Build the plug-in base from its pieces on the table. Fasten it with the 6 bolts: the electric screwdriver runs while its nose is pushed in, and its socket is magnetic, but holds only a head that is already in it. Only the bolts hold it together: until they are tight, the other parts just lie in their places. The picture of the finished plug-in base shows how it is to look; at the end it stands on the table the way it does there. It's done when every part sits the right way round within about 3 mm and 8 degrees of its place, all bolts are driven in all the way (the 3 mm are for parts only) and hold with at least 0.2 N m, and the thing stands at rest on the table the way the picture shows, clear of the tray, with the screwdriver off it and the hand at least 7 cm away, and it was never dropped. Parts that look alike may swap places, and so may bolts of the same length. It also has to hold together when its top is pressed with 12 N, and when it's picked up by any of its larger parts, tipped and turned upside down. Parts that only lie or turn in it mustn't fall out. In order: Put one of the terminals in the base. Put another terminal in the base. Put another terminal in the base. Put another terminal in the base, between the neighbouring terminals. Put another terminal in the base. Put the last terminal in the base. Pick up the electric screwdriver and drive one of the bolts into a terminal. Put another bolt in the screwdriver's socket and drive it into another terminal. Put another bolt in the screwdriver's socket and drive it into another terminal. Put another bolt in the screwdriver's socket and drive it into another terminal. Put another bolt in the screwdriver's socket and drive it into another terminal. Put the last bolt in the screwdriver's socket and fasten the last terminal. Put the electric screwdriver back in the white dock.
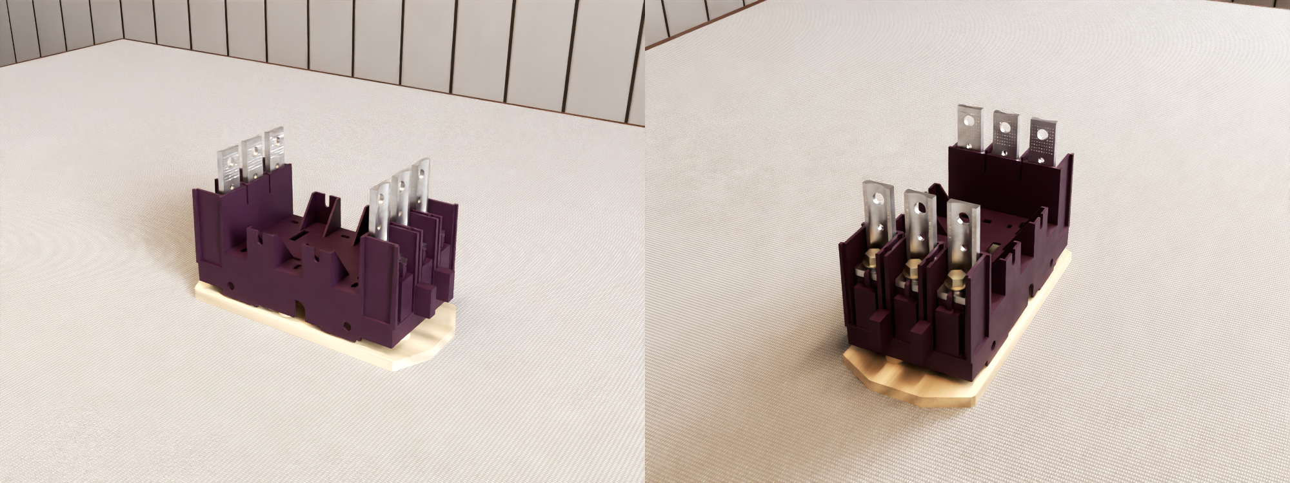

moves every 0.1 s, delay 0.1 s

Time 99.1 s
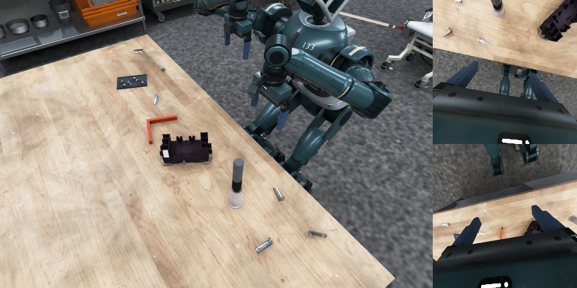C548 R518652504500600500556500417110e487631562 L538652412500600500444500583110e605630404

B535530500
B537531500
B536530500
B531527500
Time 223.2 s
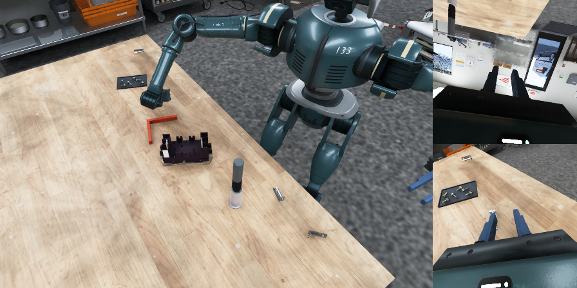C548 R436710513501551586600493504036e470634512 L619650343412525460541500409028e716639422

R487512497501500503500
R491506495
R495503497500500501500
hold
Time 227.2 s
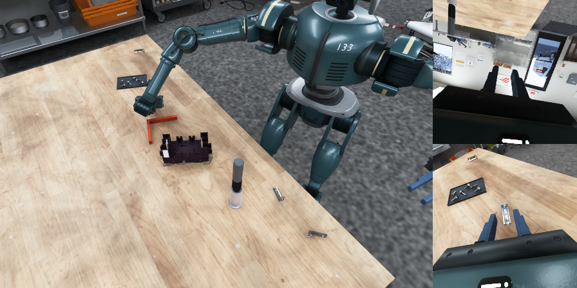C548 R429715512498549587600500502036e471640505 L619650343412525460541500409028e716638422

R500505501
R500509503
R499511505
R500511505
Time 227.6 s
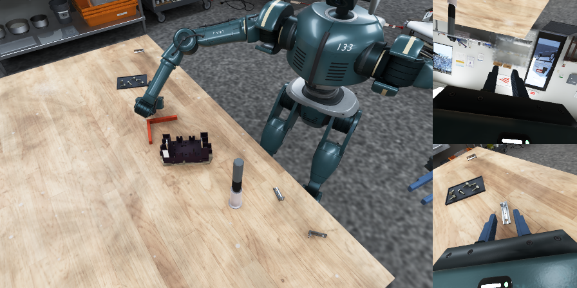C548 R429718513498549587600500502036e471642504 L619650343412525460541500409028e716638422

R500510504
R500508502
R500505501
R500502500
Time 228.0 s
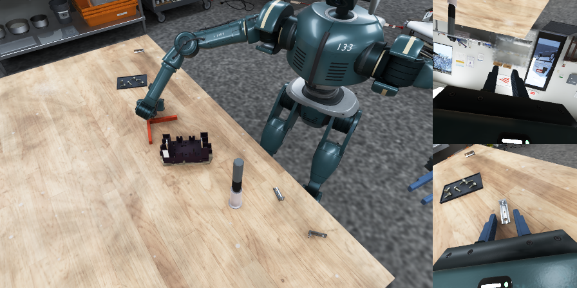C548 R428722514498549587600500502036e472645503 L619650343412525460541500409028e716638422

hold
R500500500500499500464
hold
hold
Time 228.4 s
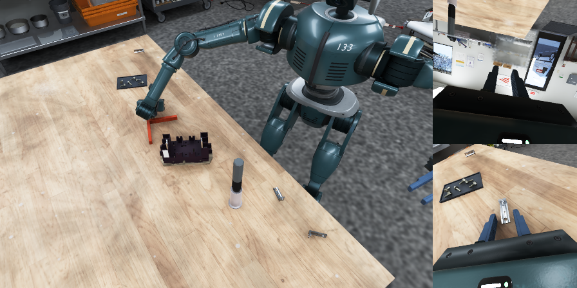C548 R428722514497549587600500503031e472645503 L619650343412525460541500409028e716638422

hold
hold
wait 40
R500499500
R500497500
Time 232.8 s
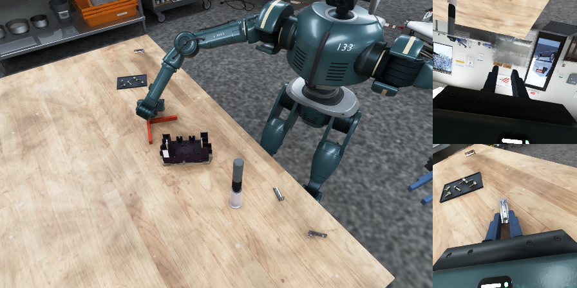C548 R428722514497549587600500503017e472645503 L619650343412525460541500409028e716638422

R500494499499500499500
R501490497498499496500
R503487491496498491500
R505485485494497487500
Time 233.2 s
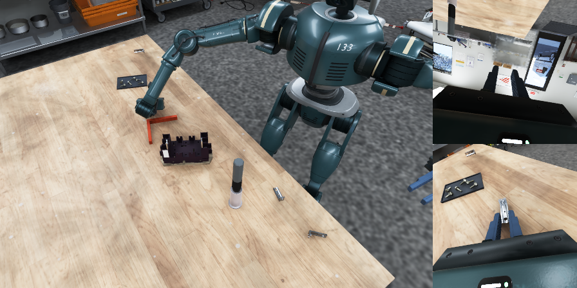C548 R429719514498551586600497504017e472643505 L619650343412525460541500409028e716638422

R508483479491495483500
R510483474488493479500
R511483470487492477500
R511483467486491477500
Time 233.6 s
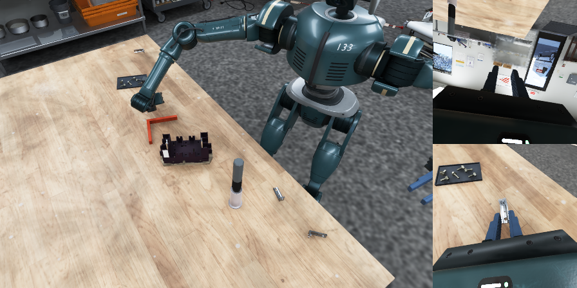C548 R432713505506561579596474513017e471637508 L619650343412525460541500409028e716638422

R510483465486490478500
R510483465485490479500
R510482464484490480500
R511481465483489481500
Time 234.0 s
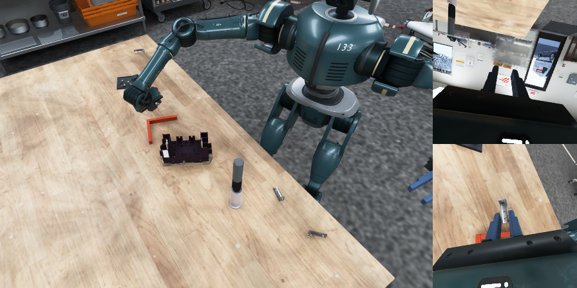C548 R436705490518573566579449535017e470633506 L619650343412525460541500409028e716638422

R511481464483488482500
R511483464482487483500
R511484463481487484500
R511485463481487485500
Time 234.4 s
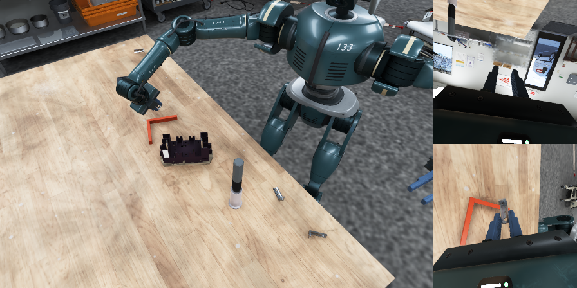C548 R441697475528581551555443561017e470631503 L619650343412525460541500409028e716638422

R511485464481487486500
R510486464480486487500
R510487465479486488500
R511490464478486489500
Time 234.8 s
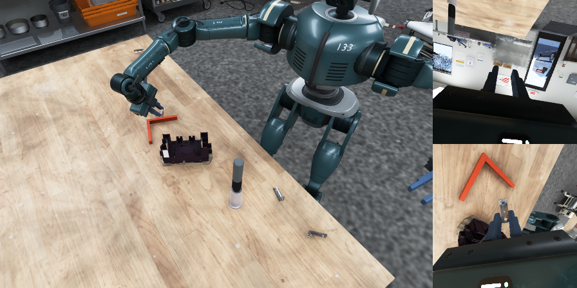C548 R446691459538586533529455585017e471630499 L619650343412525460541500409028e716638422

R510493466478486491500
R509496469479486492500
R507499475481488494500
R506503480485491496500
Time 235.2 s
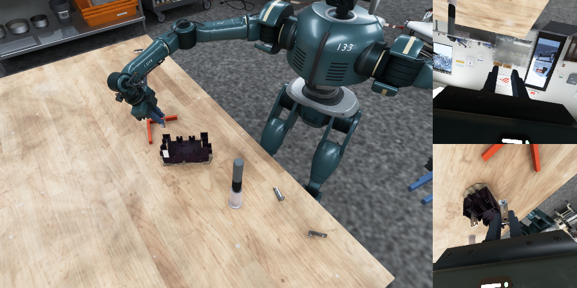C548 R450687445546588514504482598017e471630496 L619650343412525460541500409028e716638422

R504505486489494497500
R502505492494497498500
R501503497497499499500
R500501499499499500500
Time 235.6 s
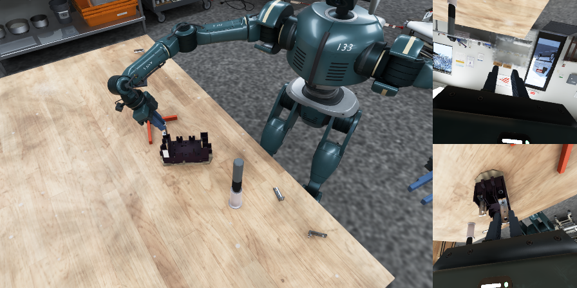C548 R452689438550587504493499600017e471633495 L619650343412525460541500409028e716638422

R500500500
hold
hold
hold
